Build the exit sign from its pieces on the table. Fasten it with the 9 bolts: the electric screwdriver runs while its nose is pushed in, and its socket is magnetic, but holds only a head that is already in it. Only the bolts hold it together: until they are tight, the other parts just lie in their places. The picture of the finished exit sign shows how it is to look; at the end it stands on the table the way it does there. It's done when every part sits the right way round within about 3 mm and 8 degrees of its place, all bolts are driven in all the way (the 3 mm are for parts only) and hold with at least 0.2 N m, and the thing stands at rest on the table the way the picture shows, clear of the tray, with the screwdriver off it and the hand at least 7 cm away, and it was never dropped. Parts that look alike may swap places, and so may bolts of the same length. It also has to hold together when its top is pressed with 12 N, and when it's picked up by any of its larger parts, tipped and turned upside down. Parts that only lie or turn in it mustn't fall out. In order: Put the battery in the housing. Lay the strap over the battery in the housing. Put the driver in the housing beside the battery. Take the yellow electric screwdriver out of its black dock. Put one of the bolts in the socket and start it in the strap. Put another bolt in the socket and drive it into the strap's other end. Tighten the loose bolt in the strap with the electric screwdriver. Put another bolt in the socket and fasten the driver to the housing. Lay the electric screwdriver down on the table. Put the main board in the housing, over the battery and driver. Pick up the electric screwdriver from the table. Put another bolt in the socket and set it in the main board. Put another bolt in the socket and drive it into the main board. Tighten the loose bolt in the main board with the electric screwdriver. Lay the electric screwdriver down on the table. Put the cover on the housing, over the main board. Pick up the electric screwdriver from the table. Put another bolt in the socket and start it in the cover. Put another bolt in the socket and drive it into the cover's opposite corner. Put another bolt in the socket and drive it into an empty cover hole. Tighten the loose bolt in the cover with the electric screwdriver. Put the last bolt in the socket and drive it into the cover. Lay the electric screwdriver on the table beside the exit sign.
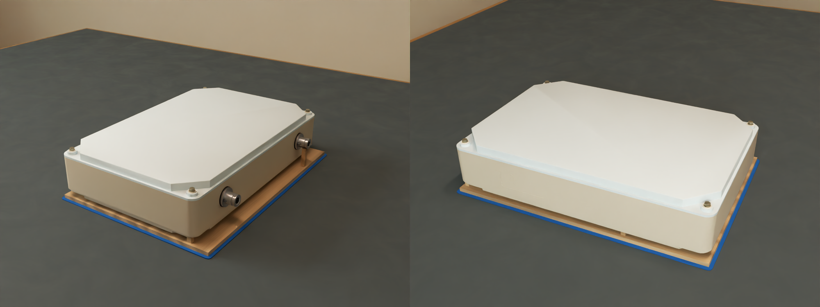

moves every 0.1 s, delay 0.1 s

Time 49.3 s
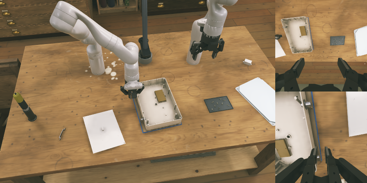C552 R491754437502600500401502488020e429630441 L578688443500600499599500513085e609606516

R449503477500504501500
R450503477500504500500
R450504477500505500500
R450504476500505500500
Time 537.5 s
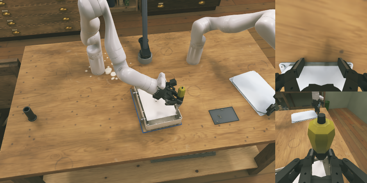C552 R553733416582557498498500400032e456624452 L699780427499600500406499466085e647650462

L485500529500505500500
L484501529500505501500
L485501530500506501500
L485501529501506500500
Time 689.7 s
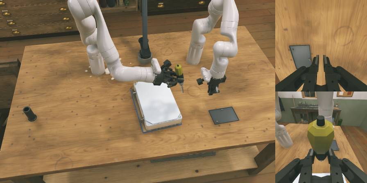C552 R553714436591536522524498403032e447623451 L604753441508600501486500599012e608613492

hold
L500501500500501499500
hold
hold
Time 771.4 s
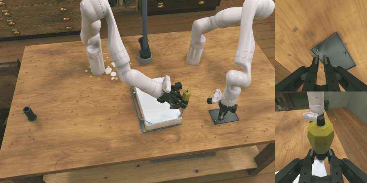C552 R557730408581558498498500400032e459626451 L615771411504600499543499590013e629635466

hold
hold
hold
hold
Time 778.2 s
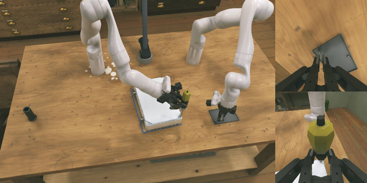C552 R557730408581558498498500400032e459626451 L614773409504600500537499593008e628636464

L497508497
L499506500500499500500
L501504500
L501504500
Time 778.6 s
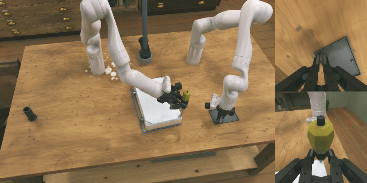C552 R557730408581558498498500400032e459626451 L613776408504600499534500594008e627638462

hold
L501504500500500500492
hold
hold
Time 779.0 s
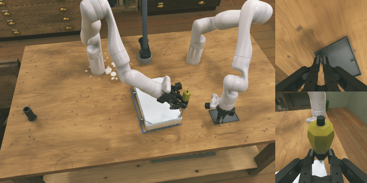C552 R557730408581558498498500400032e459626451 L613776408504600498534500594008e627638462

hold
hold
hold
hold
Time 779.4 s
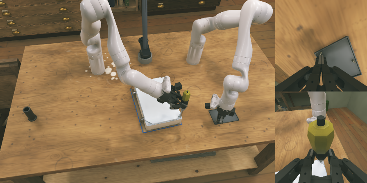C552 R557730408581558498498500400032e459626451 L613776408504600498534500594000e627638462

hold
hold
L500500500500500500500
hold
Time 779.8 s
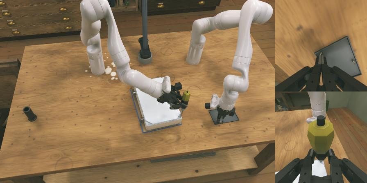C552 R557730408581558498498500400032e459626451 L613776408504600498534500594000e627638462

hold
hold
hold
hold
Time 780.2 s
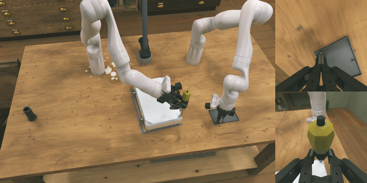C552 R557730408581558498498500400032e459626451 L613776408504600498534500594000e627638462

hold
hold
hold
hold
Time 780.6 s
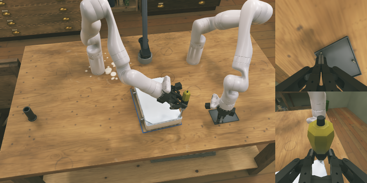C552 R557730408581558498498500400032e459626451 L613776408504600498534500594000e627638462

hold
L500501500500500500514
L500501500500500500513
hold
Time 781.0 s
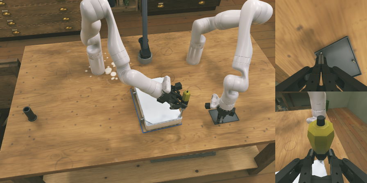C552 R557730408581558498498500400032e459626451 L613776408504600498534500594000e627638462

hold
L500499500
L499493500
R500506500 L500485500500501500500
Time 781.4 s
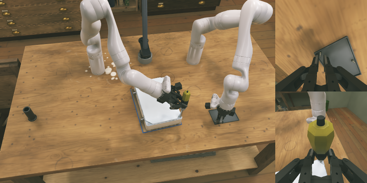C552 R557730408581558499498500400032e459626451 L613776408504600499534500594013e628638462

L503481503500505500500
L506484508501509500500
L505495508501508500500
L503505504
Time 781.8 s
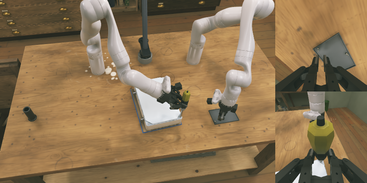C552 R557730408581558499498500400032e459626450 L615769410504600499542500591013e629634466

L501507501500501500500
hold
hold
hold
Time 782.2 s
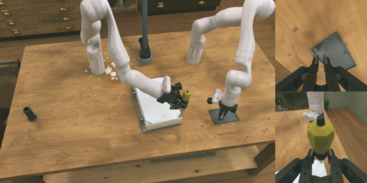C552 R557730408581558499498500400032e459626450 L615771410504600498544500590013e630635466

hold
hold
hold
hold
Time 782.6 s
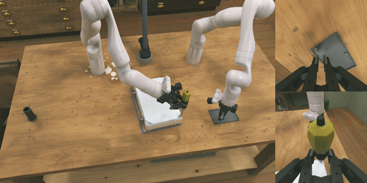C552 R557730408581558499498500400032e459626450 L615771410504600498543500590013e630635466

hold
hold
hold
hold
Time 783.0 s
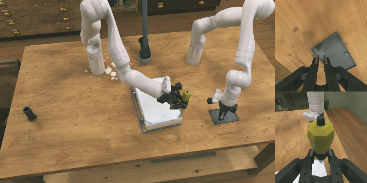C552 R557730408581558499498500400032e459626450 L615771410504600498543500590013e630635466

hold
hold
hold
hold
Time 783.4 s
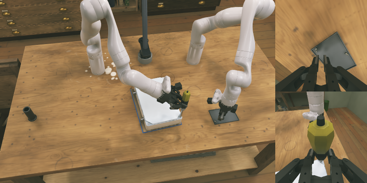C552 R557730408581558499498500400032e459626450 L615771410504600498543500590013e630635466

hold
hold
L500500500500500500504
L499497500500504500500
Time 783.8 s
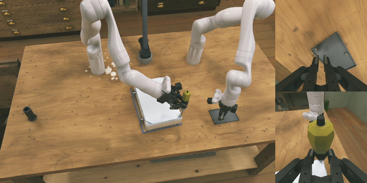C552 R557730408581558499498500400032e459626450 L615771410504600498543500590013e630635466

L499493499500509500500
L498493498500513500500
L497497498501516500497
L496500498501518501500
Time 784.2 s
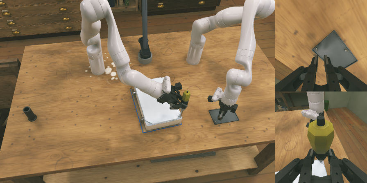C552 R557730408581558499498500400032e459626450 L614768410504600498556500583017e631634468

L497500498501518501500
L497500498501518501507
L495500498500519500500
L497500498500519500500
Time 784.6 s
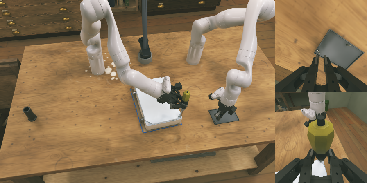C552 R557730408581558499498500400032e459626450 L612768409502600498576500565014e635636467

L496501498501518500500
L498501498501518500500
L497500498501518501500
L497500498501518500500
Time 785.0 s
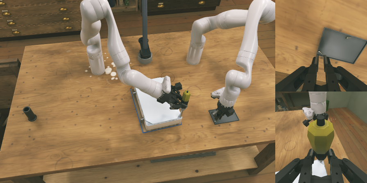C552 R557730408581558499498500400032e459626450 L611769409501600499591499541014e637639466

L496501498501518500500
L496507499501514500500
L499512498500508500500
L498510499
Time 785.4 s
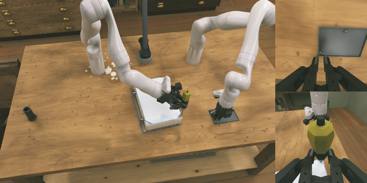C552 R557730408581558499498500400032e459626450 L610770408501600500598499519014e640642465

L499504500500501500500
hold
hold
hold
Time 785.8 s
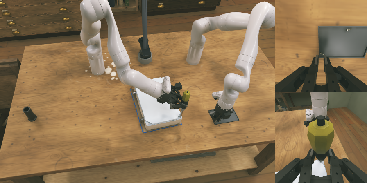C552 R557730408581558499498500400032e459626450 L609772408501600499598499518014e640643463

hold
L500502500
L501504500
L500506501
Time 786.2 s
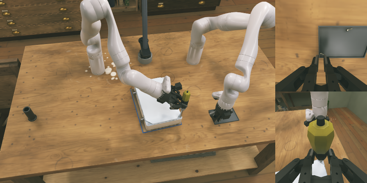C552 R557730408581558499498500400032e459626450 L609773408501600499598499518014e640643463

L500507501
L500507500
L502506500
L503503501
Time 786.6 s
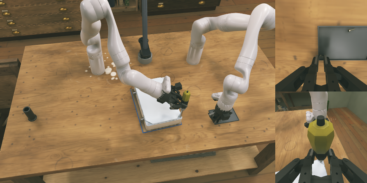C552 R557730408581558499498500400032e459626450 L609775408501600499598499518014e640645462

L505502503
L506502502
L506503501
L506504501
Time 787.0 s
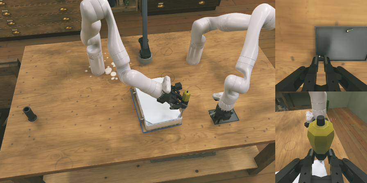C552 R557730408581558499498500400032e459626450 L611776409501600499598499518014e641645462

L507504502
L509504503
L509503502
L507501502
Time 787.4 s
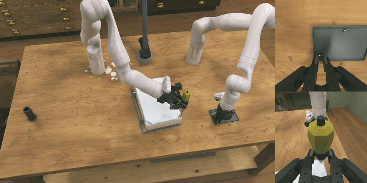C552 R557730408581558499498500400032e459626450 L613776409501600499599500517014e642645463

L503499501
L500496501
L499493500
L499493499
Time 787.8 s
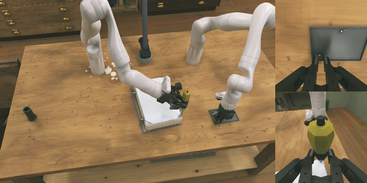C552 R557730408581558499498500400032e459626450 L614775410501600499598499518014e643645464

L499494500
L499494500
L499493499
L500495499
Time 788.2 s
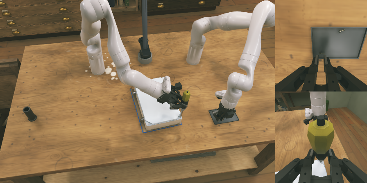C552 R557730408581558499498500400032e459626450 L614772410501600499598499518014e643643465

hold
L500500501
hold
hold
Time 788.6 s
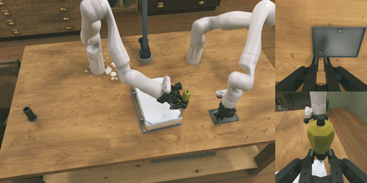C552 R557730408581558499498500400032e459626450 L614771410501600499598499518014e643643466

hold
hold
hold
hold
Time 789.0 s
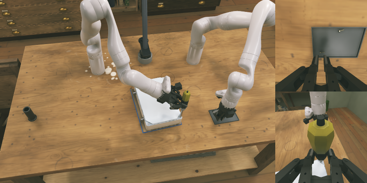C552 R557730408581558499498500400032e459626450 L614771410501600499598499518014e643643466

hold
hold
hold
hold
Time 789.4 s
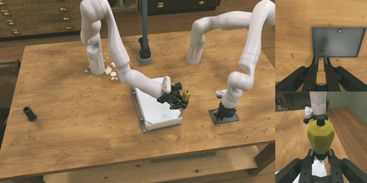C552 R557730408581558499498500400032e459626450 L614771410501600499598499518014e643643466

hold
hold
hold
hold
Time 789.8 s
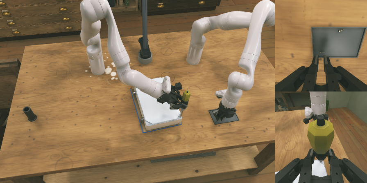C552 R557730408581558499498500400032e459626450 L614771410501600499598499518014e643643466

hold
hold
L500500500500500500496
L500497500500496500500
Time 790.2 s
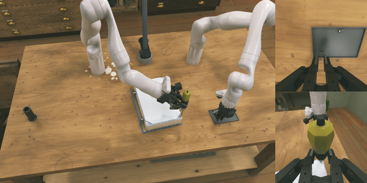C552 R557730408581558499498500400032e459626450 L614771410501600499598499518014e643643466

L500493500500492500500
L501493500499487500505
L501497501500484500514
L502499502500482500500
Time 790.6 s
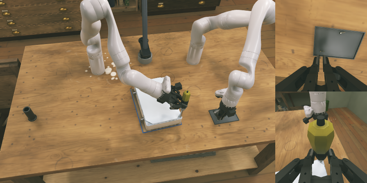C552 R557730408581558499498500400032e459626450 L614769410501600499595499532009e642641467

L501499501499482500500
L502499501499482500497
L501499501500482500500
L501499501500481500500
